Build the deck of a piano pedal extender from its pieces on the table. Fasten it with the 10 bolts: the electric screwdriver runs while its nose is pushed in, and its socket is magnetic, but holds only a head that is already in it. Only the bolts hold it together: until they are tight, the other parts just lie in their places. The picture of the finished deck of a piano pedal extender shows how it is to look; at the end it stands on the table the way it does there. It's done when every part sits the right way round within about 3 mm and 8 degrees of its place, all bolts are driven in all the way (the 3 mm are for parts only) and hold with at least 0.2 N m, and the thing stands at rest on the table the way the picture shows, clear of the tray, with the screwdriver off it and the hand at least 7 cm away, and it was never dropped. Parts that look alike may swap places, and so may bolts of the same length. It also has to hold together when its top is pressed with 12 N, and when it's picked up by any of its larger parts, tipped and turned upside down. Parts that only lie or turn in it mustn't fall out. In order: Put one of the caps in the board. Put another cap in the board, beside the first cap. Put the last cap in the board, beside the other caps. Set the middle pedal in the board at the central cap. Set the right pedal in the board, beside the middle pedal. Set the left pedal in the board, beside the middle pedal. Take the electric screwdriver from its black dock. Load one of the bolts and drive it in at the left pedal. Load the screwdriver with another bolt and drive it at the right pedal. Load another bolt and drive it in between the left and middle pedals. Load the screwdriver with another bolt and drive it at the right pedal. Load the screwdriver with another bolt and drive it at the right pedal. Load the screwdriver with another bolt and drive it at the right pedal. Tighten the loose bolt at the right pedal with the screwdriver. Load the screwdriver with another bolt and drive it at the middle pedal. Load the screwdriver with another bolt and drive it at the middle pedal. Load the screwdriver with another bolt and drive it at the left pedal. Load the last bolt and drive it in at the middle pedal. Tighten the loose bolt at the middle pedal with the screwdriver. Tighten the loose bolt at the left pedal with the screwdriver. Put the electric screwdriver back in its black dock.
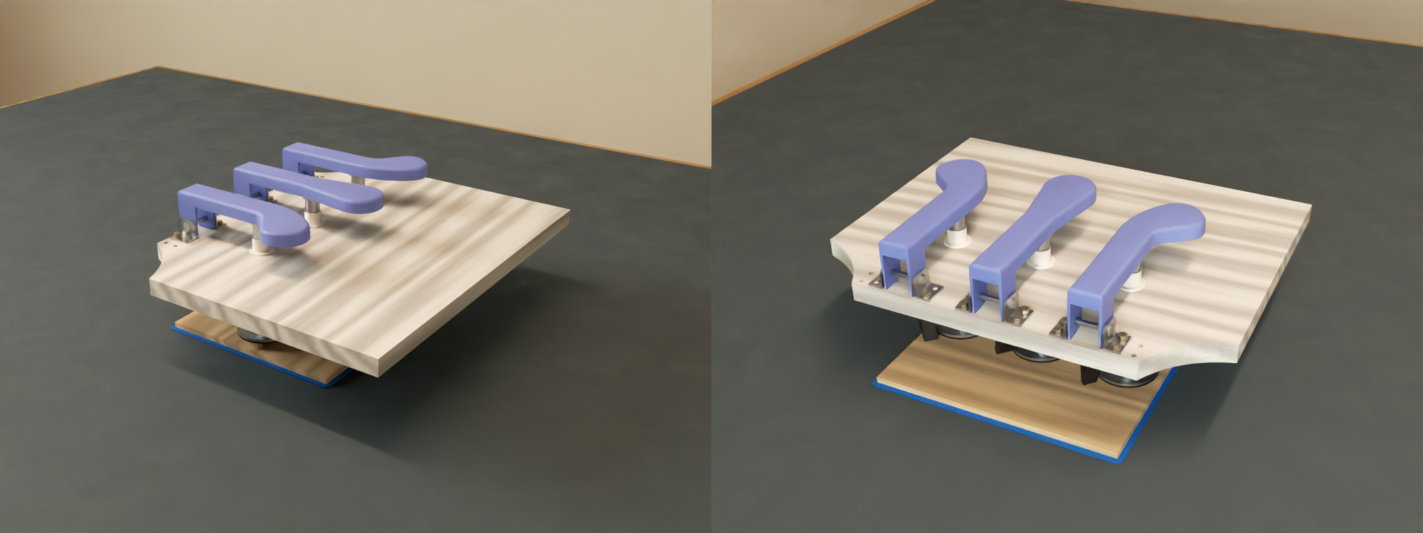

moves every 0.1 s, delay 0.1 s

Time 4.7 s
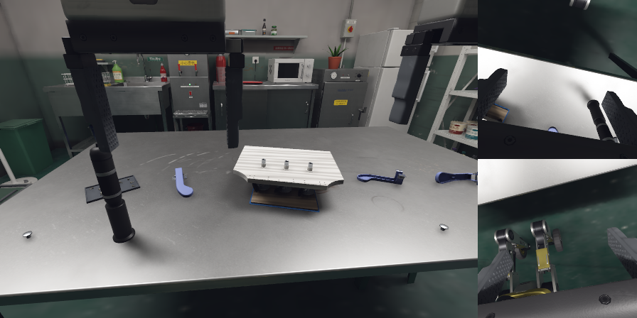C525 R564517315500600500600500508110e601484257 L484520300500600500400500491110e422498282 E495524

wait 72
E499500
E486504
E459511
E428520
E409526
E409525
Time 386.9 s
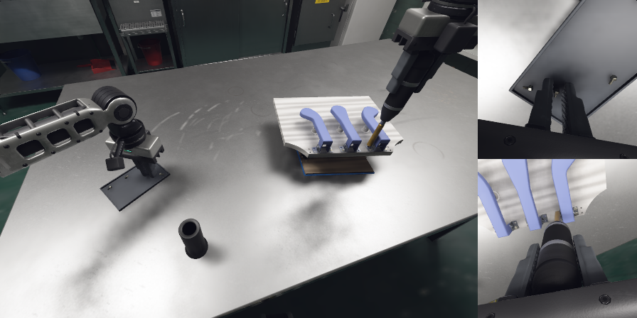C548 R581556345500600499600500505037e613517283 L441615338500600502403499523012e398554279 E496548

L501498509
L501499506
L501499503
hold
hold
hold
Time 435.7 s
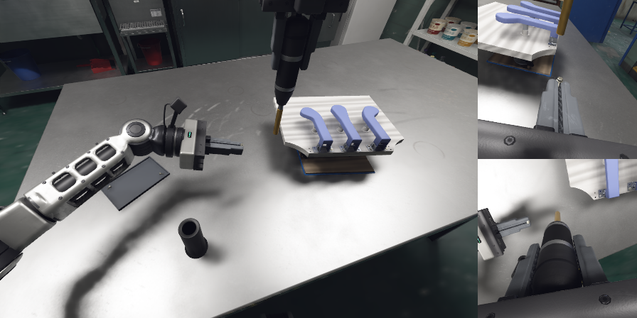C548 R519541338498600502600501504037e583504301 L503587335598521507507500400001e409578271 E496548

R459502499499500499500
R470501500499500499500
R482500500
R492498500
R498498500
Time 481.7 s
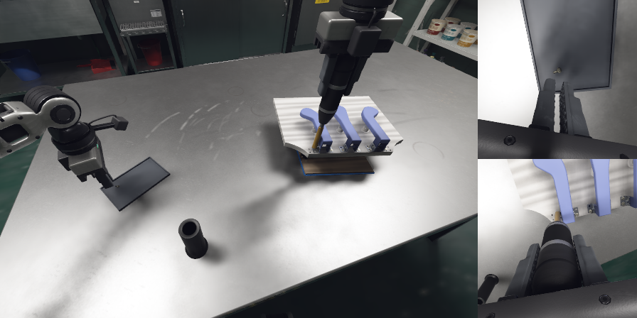C548 R547557344501600499600499504037e599514296 L420608326498600499547500412007e384550265 E496548

L500490504500532500500e499492503
R500504499e501499499 L501500504500532500500
L500511504500531500500
L501518503500528500500
R501504500 L500519502500521500500
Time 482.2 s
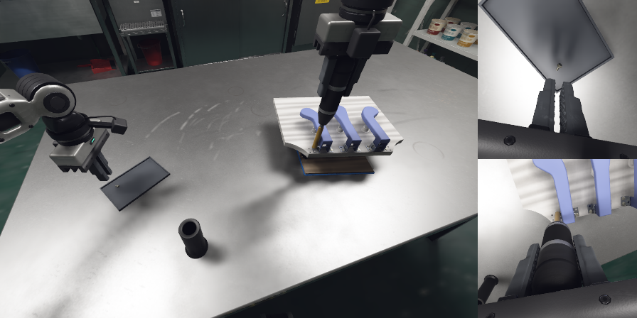C548 R547558344501600500600499504037e599514295 L420605328498600500493500400007e384547266 E496548

L500513501500513500500
L500506500
R500504501 L501502500500501500500
hold
hold
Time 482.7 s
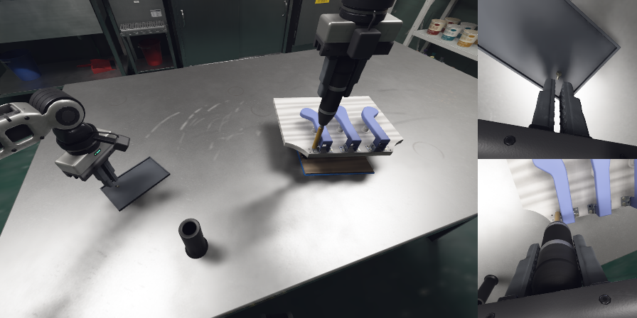C548 R547558344501600500600500504037e599514295 L420610328498600500472500404007e385549266 E496548

R500504500 L500500501
hold
R500505500
hold
L500500500
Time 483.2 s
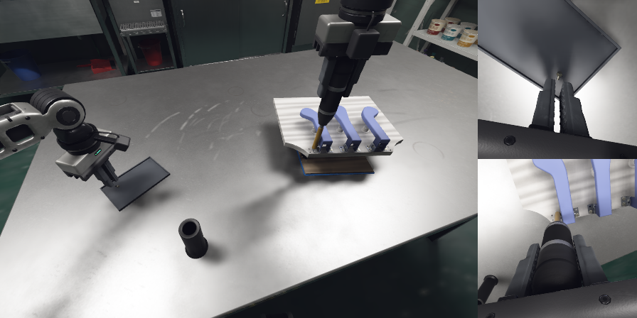C548 R547558344501600500600499504037e599514295 L420610328498600500472500404007e385549266 E496548

hold
hold
hold
hold
hold
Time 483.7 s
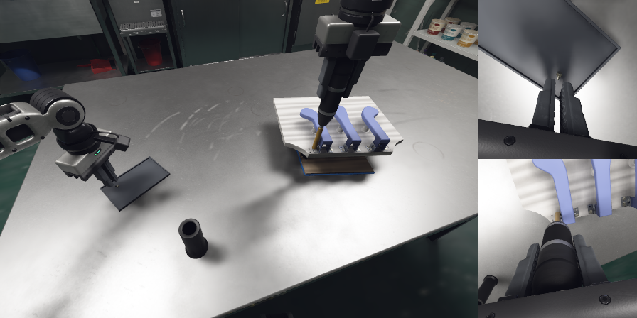C548 R547558344501600500600499504037e599514295 L420610328498600500472500404007e385549266 E496548

hold
hold
hold
hold
hold
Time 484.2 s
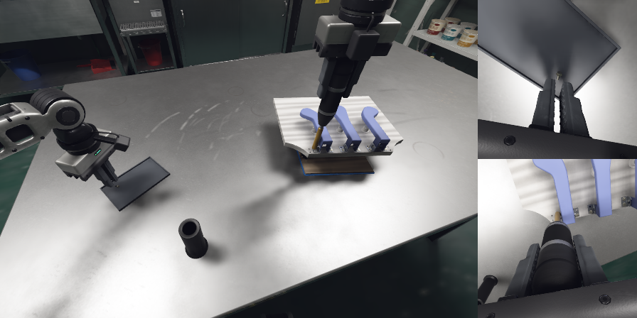C548 R547558344501600500600499504037e599514295 L420610328498600500472500404007e385549266 E496548

hold
hold
hold
hold
hold
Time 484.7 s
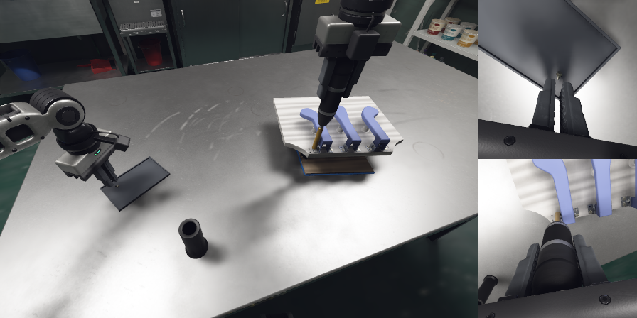C548 R547558344501600500600499504037e599514295 L420610328498600500472500404007e385549266 E496548

hold
hold
hold
hold
hold
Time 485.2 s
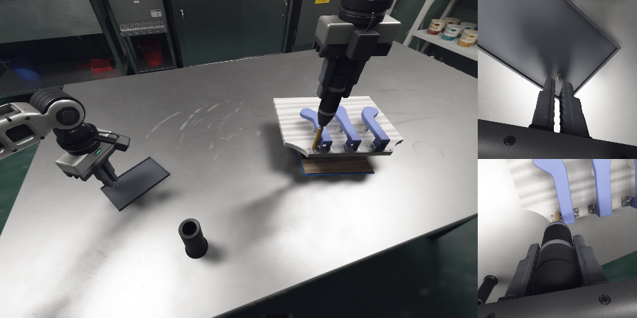C548 R547558344501600500600499504037e599514295 L420610328498600500472500404007e385549266 E496548

hold
hold
hold
hold
hold
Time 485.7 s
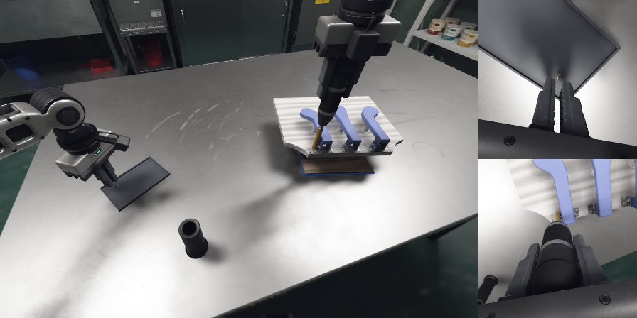C548 R547558344501600500600499504037e599514295 L420610328498600500472500404007e385549266 E496548

hold
hold
hold
hold
hold
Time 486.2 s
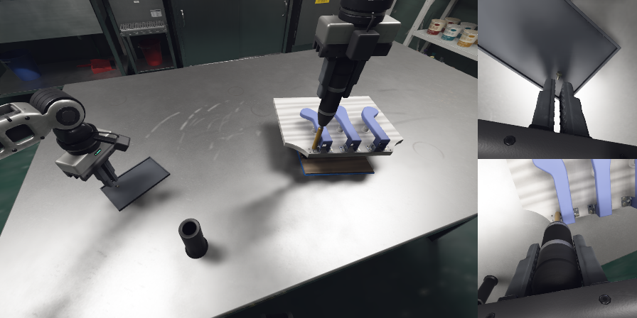C548 R547558344501600500600499504037e599514295 L420610328498600500472500404007e385549266 E496548

hold
hold
L500504501
L499509501
L499510500
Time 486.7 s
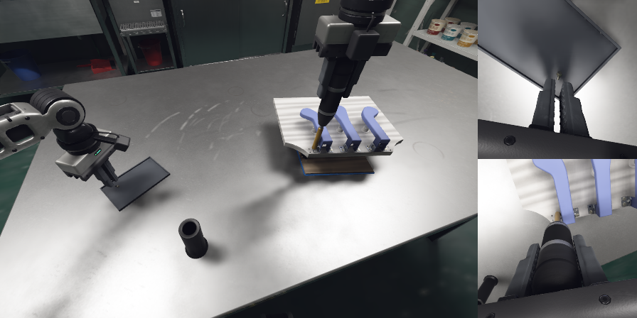C548 R547558344501600500600499504037e599514295 L420611328498600501472500404007e385549266 E496548

L499508500
L499505501
L500504501
L500503500
hold
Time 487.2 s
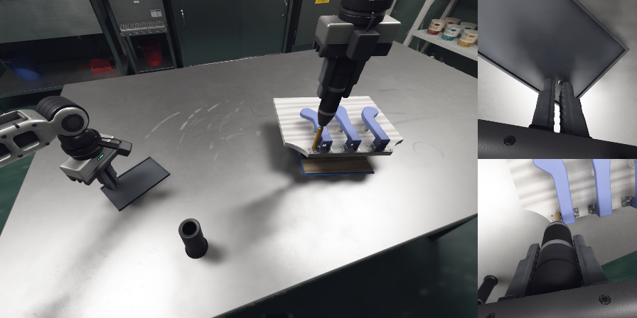C548 R547558344501600500600499504037e599514295 L420615329498600500472500404007e385551266 E496548

hold
hold
hold
hold
hold
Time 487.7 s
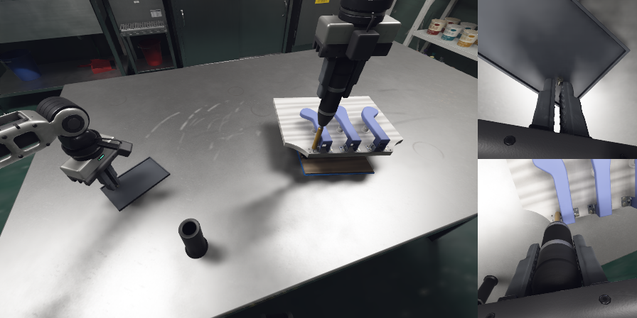C548 R547558344501600500600499504037e599514295 L420615329499600501472500404007e385551266 E496548

hold
hold
hold
hold
hold
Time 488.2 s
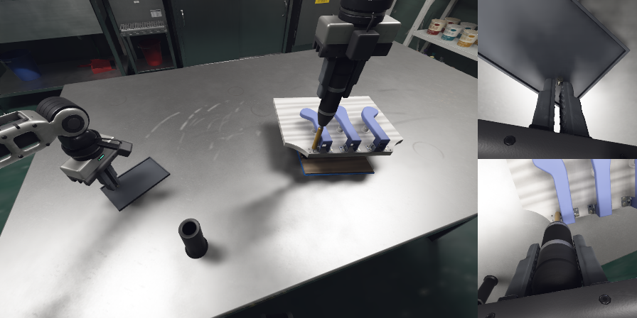C548 R547558344501600500600499504037e599514295 L420615329499600501472500404007e385551266 E496548

hold
hold
L500501500500500500493
hold
hold
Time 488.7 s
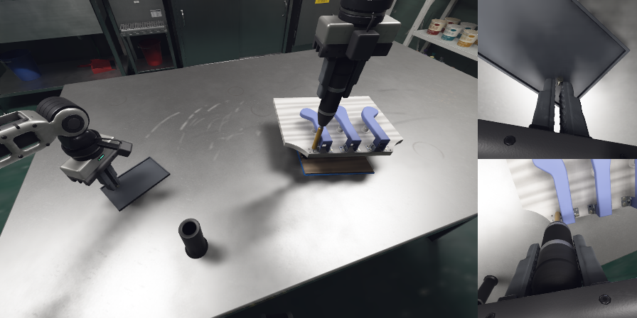C548 R547558344501600500600499504037e599514295 L420615329499600501472500404007e385551266 E496548

hold
hold
hold
hold
hold
